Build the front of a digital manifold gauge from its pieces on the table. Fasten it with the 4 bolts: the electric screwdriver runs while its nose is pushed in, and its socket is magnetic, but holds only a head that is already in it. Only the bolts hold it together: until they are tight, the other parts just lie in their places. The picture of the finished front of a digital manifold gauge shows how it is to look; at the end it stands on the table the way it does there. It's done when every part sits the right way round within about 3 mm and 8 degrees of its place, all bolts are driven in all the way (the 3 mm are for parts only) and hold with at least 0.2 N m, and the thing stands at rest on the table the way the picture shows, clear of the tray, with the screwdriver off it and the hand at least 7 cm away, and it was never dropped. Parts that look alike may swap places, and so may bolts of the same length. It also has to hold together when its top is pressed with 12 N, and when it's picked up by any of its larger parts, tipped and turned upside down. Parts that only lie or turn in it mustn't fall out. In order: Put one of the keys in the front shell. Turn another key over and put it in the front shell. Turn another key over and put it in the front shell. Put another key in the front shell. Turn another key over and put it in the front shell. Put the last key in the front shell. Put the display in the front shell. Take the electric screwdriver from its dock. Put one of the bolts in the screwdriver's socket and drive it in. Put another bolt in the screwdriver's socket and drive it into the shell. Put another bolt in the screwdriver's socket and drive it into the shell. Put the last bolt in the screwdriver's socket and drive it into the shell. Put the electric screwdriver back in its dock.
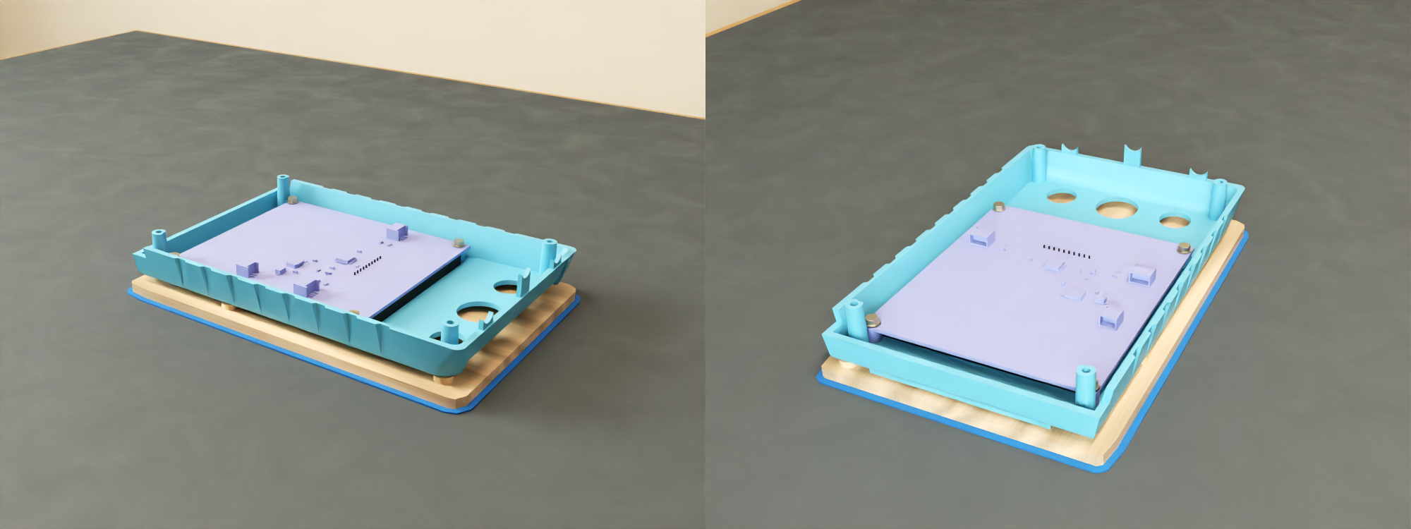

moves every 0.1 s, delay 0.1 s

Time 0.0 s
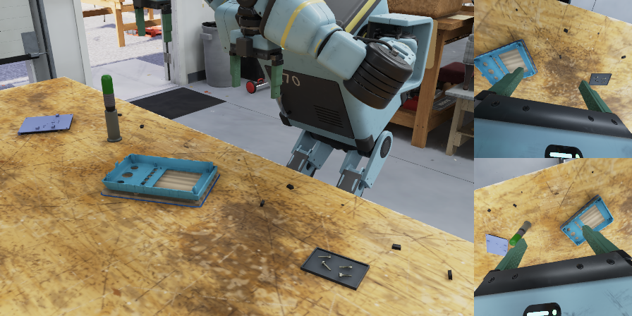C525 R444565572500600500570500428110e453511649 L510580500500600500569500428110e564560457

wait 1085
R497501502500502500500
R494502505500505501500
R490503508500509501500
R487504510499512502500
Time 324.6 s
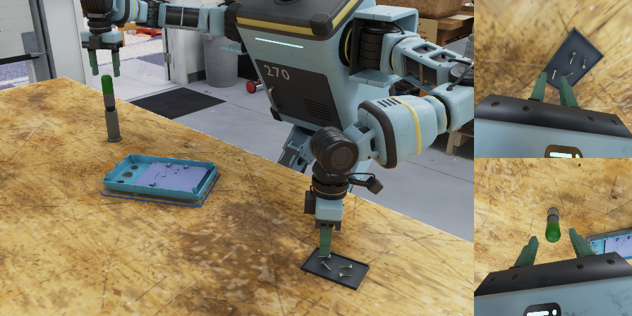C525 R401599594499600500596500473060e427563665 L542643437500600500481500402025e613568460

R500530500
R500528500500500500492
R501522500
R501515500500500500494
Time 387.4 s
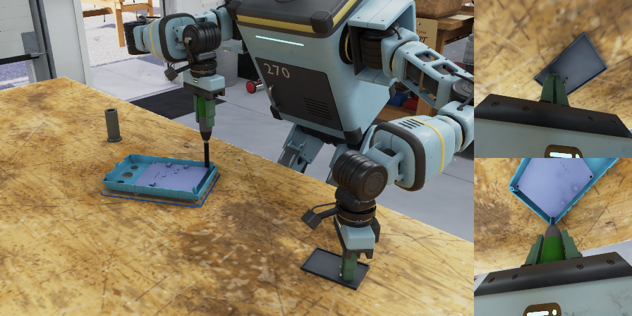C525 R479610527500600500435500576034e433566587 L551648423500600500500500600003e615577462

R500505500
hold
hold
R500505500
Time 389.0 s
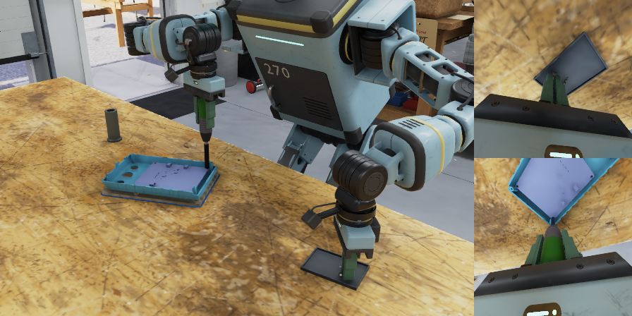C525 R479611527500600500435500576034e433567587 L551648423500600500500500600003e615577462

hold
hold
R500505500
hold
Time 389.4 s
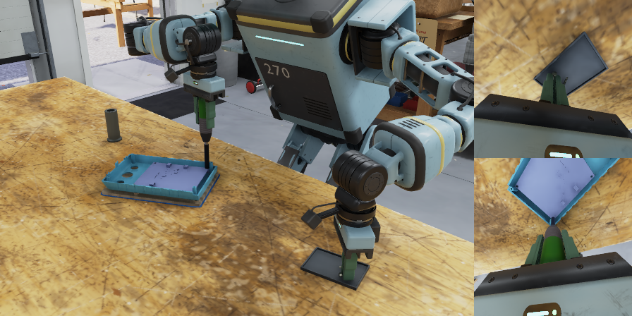C525 R479611527500600500435500576034e433567587 L551648423500600500500500600003e615577462

hold
hold
R500505500
hold
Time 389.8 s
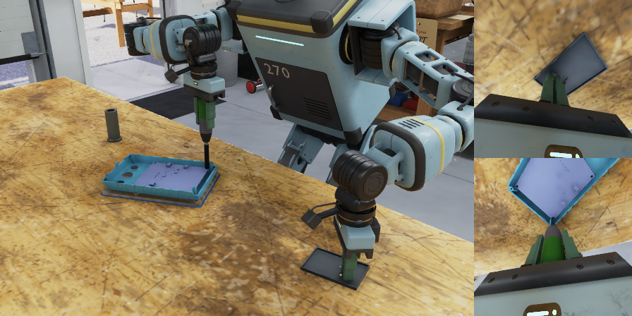C525 R479611527500600500435500576034e433567587 L551648423500600500500500600003e615577462

hold
R500505500
hold
hold
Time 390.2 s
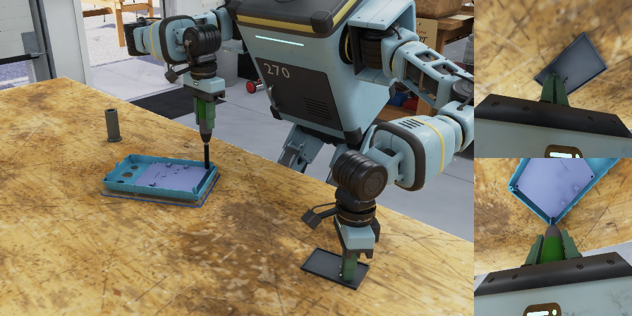C525 R479611527500600500435500576034e433567587 L551648423500600500500500600003e615577462

hold
hold
Re513560495
hold
hold
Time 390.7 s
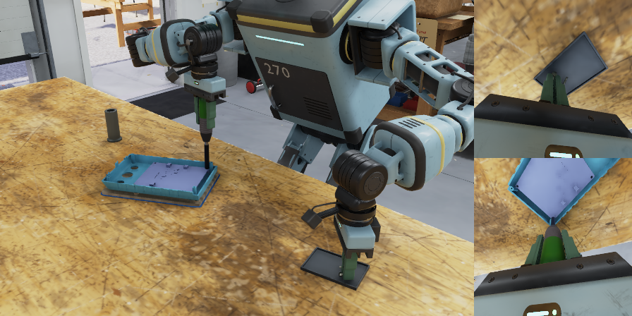C525 R479611527499600500435499576034e436580586 L551648423500600500500500600003e615577462

hold
hold
hold
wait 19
L500498500
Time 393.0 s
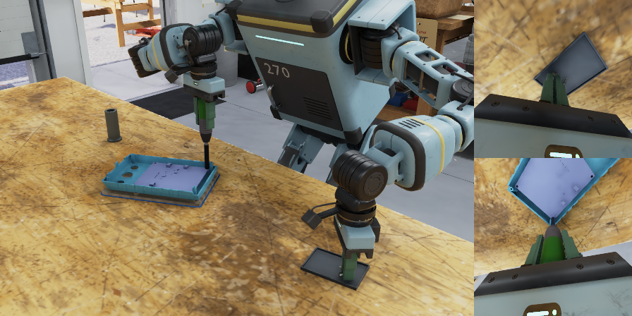C525 R479612527500600500435500576034e436581586 L551648423500600500500500600003e615577462

L499488501500500501500
R500503500 L495479505500500503500
R500496500e497491500 L483478516502503509500
R500486500e495479500 L472482527504506515500
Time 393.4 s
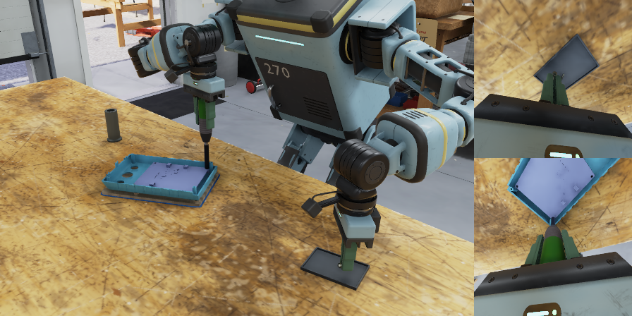C525 R479610527500600500435500576034e435579586 L547641426493600501502499600003e617575462

R500480497500502499500e496473499 L464486535505507520500
R500474493500505497500e498469497 L461489539506508522500
R501475484500512494500e501468495 L459492541506509524500
R501477473500519491500e504467492 L457492541506509525500
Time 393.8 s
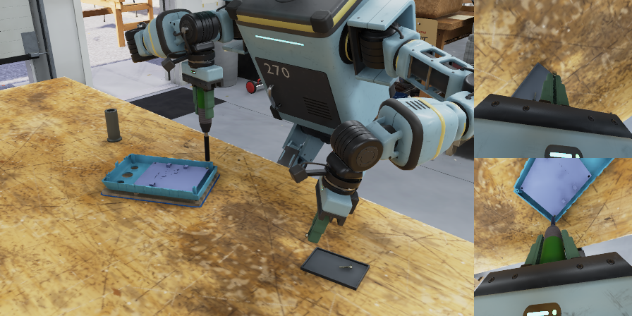C525 R479601524505600500442502582034e434567585 L531636442464593511515494599003e622575464

R501478463500526488500e508473488 L457492542506508525500
R501480457501530486500 L458492544506508524500
R500480454500532485500 L458489544506509525500
R501481453500533485500 L459490544506509525500
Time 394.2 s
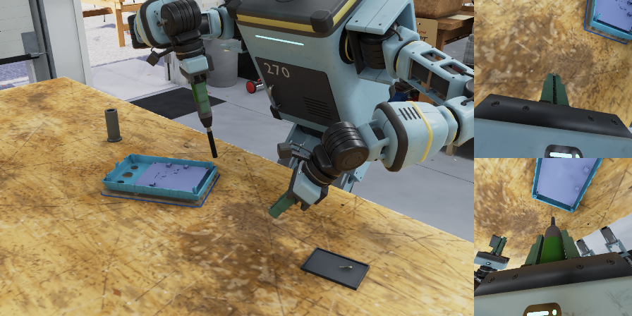C525 R479593506524597495483509598034e440560578 L513632460436573525530494595003e622580465

R501483454500532485500 L461490542506508524500
R501487458500529487500 L465491539505507522500
R502496470500520491500 L472493531504506518500
R504502482500511495500 L481495521503504513500
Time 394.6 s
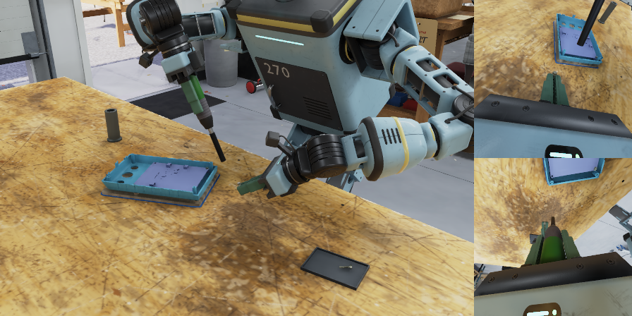C525 R480588489537591484525507597034e446560570 L498628477420548537542499591003e617589466

R503503492499505498500 L490497510502502507500
hold
hold
hold
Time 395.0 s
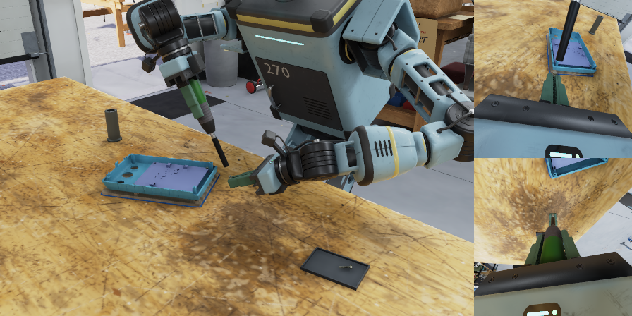C525 R481589487538591481529508595034e447561570 L495627479418542540543500590003e616592466

R500500500
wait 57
R499497501500501500500 L499500502500502500500
R495489506500503500500 L495500505499507500500e489502497
R491484512500507500500 L491500509500513500500
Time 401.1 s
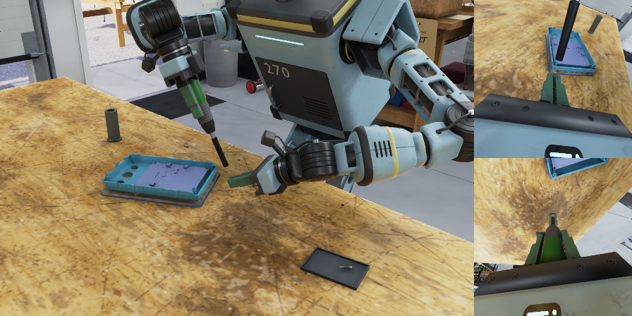C525 R480587487538591481531508595034e446560571 L495627480420542543547500588003e614592466

R490490522500517500500 L487499513500517500500
R492501529500525500500 L486499514500519500500
R496509524500521499500 L489500512500516500500
R500511512501512499500 L492500508500511500500
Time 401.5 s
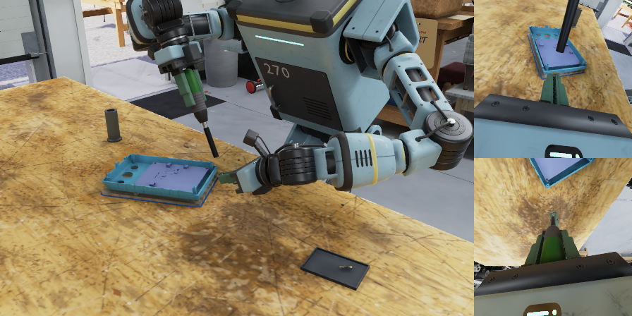C525 R476587497530590470557508582034e436562582 L489627486434542562568500573003e601597465

R502508503 L496500503500506500500
R501502500500501500500
hold
R500499500
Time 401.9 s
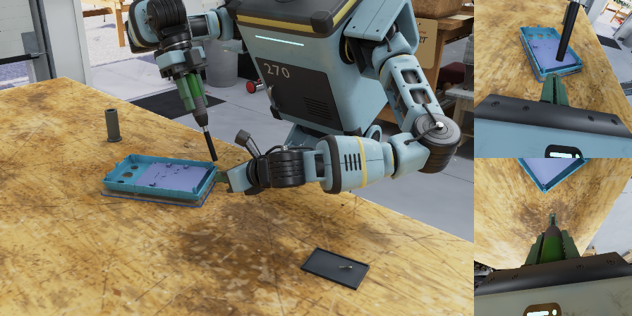C525 R477589498529591469560508580034e435564583 L488627486437542565572500569003e598597465

hold
hold
hold
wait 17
R501503500
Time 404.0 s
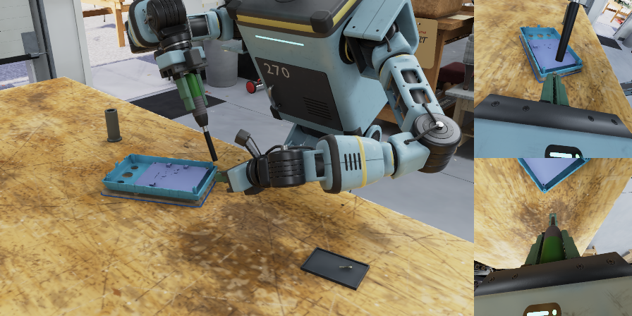C525 R477589498529591469560508580034e435564583 L488627486437542565572500570003e598597465

R501508499
R502511498
R502510497
R502507498
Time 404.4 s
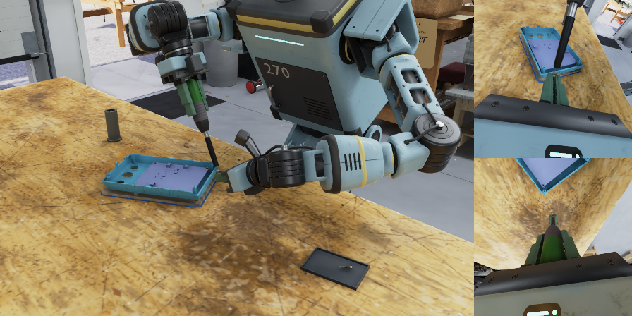C525 R478593497529591469560508580034e435566583 L488627486437542565572500570003e598597465

R501505499
R501502499
L500499500
R501500499502505498500
